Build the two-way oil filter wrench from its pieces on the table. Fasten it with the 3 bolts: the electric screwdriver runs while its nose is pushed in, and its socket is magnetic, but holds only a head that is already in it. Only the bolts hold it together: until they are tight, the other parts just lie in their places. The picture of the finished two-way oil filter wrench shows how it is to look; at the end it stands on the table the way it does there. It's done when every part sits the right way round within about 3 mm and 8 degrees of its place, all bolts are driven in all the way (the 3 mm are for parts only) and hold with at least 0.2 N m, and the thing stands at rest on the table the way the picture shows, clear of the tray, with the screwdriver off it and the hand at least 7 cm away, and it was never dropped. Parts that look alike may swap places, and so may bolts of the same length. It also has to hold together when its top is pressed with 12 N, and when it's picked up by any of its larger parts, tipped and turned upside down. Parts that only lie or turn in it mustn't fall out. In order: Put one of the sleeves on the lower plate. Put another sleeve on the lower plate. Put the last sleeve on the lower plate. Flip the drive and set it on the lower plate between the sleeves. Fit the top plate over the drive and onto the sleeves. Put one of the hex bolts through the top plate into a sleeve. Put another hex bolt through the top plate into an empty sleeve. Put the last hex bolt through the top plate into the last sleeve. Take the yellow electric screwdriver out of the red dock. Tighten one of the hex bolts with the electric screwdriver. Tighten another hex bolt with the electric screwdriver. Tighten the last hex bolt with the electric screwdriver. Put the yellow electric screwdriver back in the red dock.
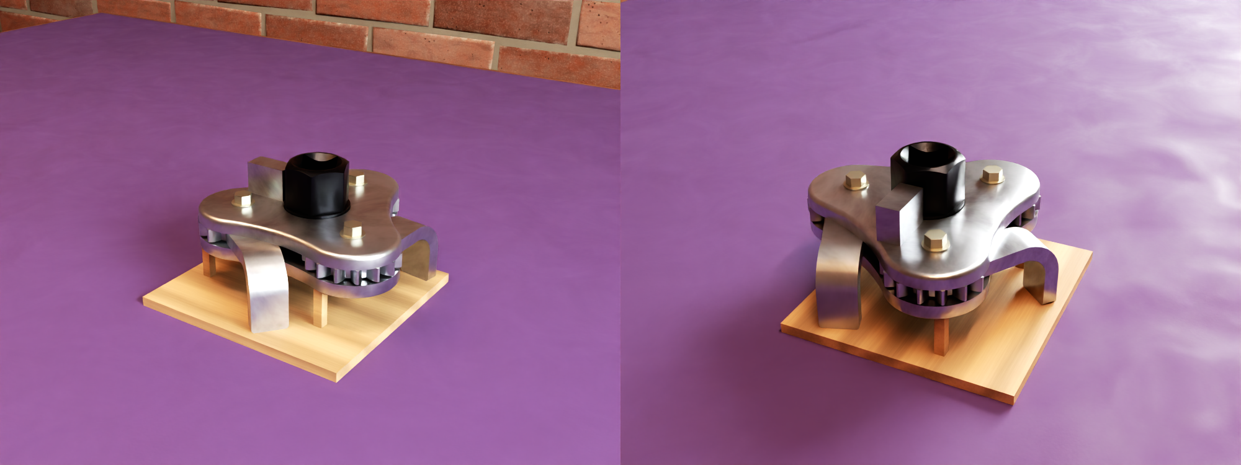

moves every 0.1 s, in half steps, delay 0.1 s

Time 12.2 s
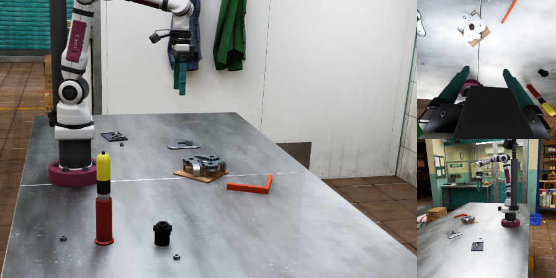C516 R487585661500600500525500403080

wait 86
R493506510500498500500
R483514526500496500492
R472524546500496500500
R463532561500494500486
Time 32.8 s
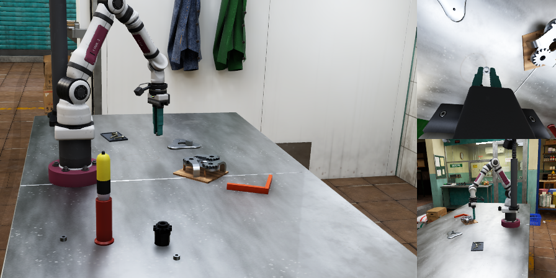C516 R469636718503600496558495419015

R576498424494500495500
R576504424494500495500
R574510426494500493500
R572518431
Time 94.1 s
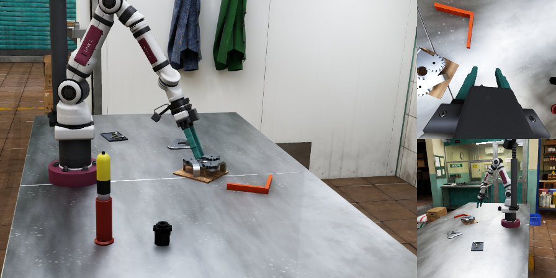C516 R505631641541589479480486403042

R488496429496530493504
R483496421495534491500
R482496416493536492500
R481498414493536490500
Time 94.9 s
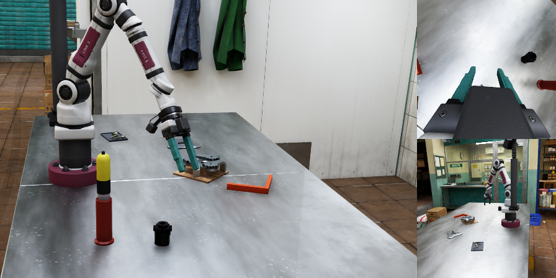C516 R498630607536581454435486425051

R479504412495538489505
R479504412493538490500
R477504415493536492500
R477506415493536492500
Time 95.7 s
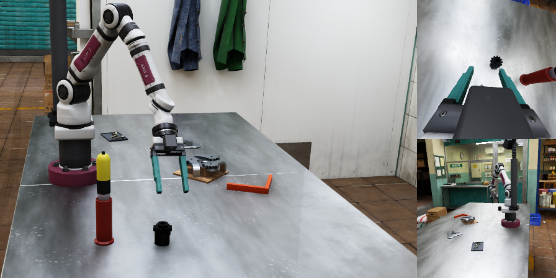C516 R489633571517574435405494469060

R480522425495532491500
R484530438494526493500
R489536455494520495500
R493534475497512497500
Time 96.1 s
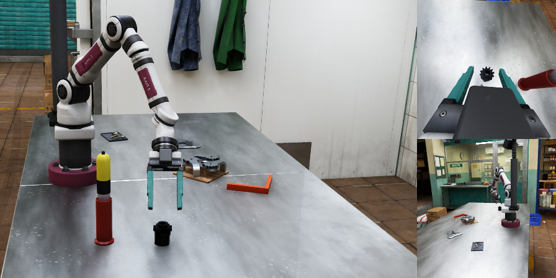C516 R485638556506571430400499490060

R498528492
R500518500
hold
hold
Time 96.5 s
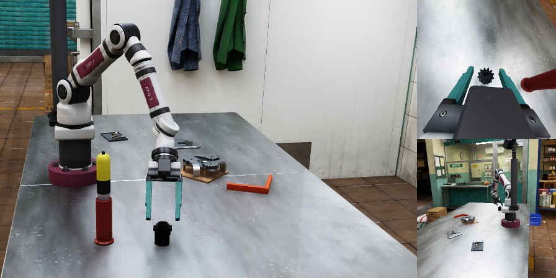C516 R484643554504571429400500494060

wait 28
R500502500
R500512500
R500522500
R500524500
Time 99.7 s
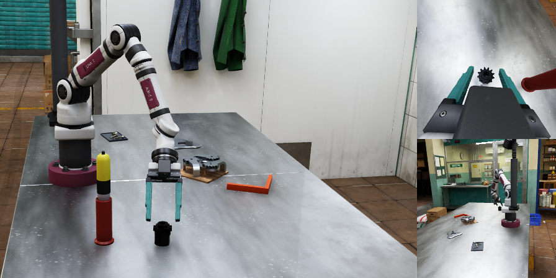C516 R484645554504571429400500494060

R498522501
R499518498
R499516498
R500512500
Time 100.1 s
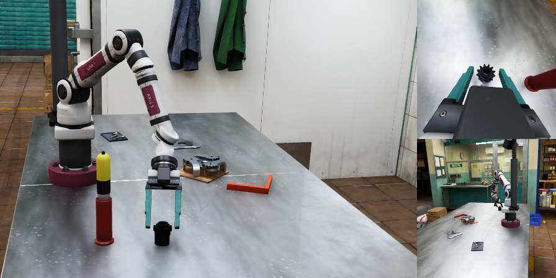C516 R484649554504571429400500494060

R500508500
hold
R500502500
R500500500500500500472
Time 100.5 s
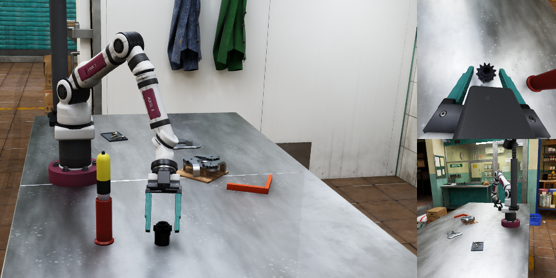C516 R484651554504571429400500494060

hold
R500500500
hold
hold
hold
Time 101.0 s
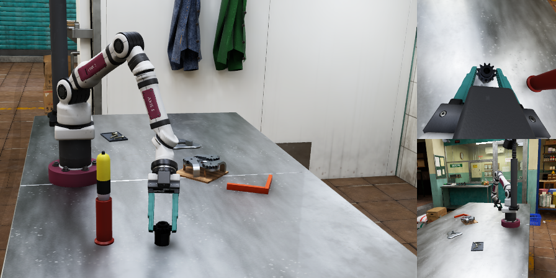C516 R484651554504570429400500494045

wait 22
R501490502502500499500
R501476502
R504472505508502498500
R506480513514504498500
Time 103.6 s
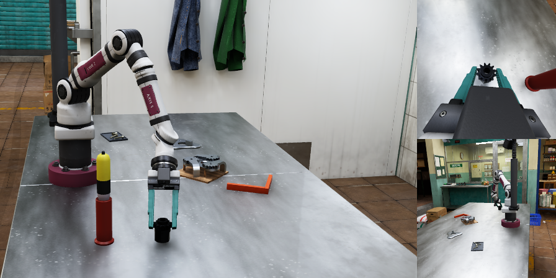C516 R484648555504572430400500494045

R507488519518504499500
R506494519520504498500
R507496517522504498500
R507498517520502498500
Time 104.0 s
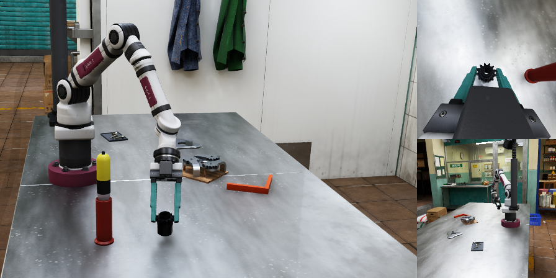C516 R486646559503581441400502497045

R507500519520502496500
R506500519522504498500
R506500519524506497500
R508500521524506497500
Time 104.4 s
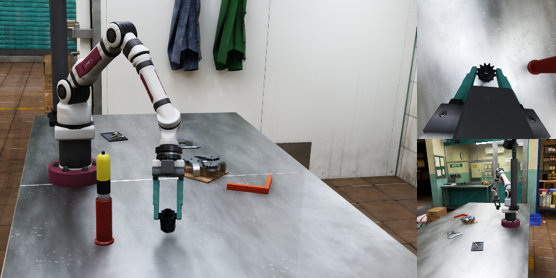C516 R487647563503589455400504501045

R509500524528506496500
R510502528532506497500
R513502532534506496500
R514504535536506496500
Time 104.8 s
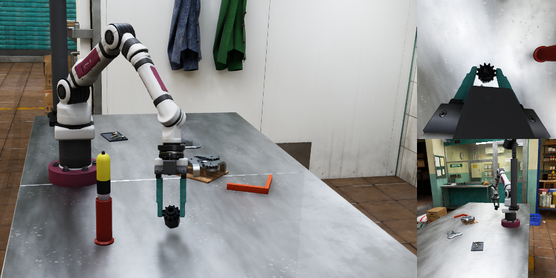C516 R489647568504597475400505506045

R514504535538506495500
R514502533538506495500
R512502534538508495500
R513502536539508497500
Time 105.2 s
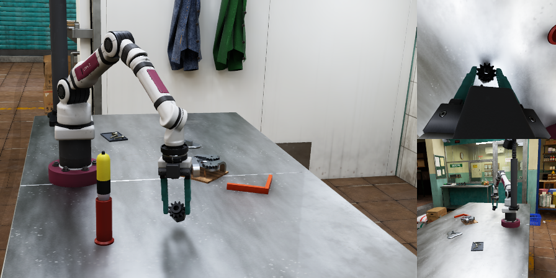C516 R492648576507600502401506513045

R513502536539508497500
R512504534539508497500
R512506534538508495500
R513506536538508495500
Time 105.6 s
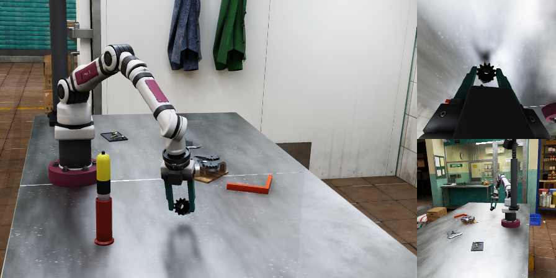C516 R495648583510595530402504519045

R513506536536508496500
R514508533535506498500
R512510528530506497500
R509514522526506497500
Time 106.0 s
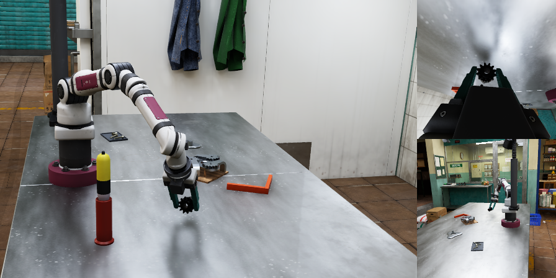C516 R498650591514584553403500525045

R506516515518504497500
R504520507508502500500
R501516502
hold
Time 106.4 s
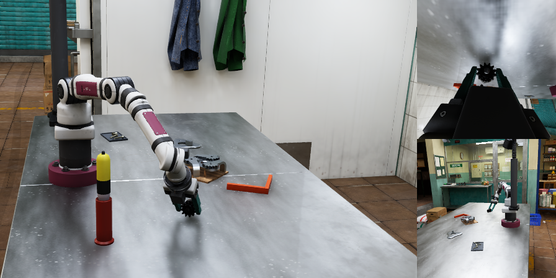C516 R499654593516578561404499527045

hold
R500498500502500499500
hold
hold
